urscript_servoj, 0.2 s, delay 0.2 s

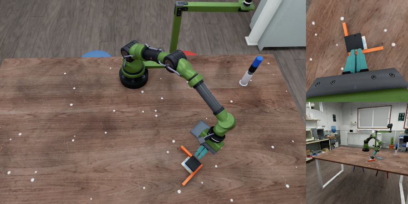R joints -43 56 -6 53 -47 84 -105, 506 296 94, 30 -34 -89, -78 -63 -3, 6. Camera 773 56 1013, -51 4 -86, 4 100 2
servoj([-0.7511, 0.9823, -0.1123, 0.9319, -0.8288, 1.4685, -1.8393])
rq_move(238)

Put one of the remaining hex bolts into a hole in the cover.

servoj([-0.7557, 1.0050, -0.1191, 0.9273, -0.8474, 1.4618, -1.8615])
rq_move(239)
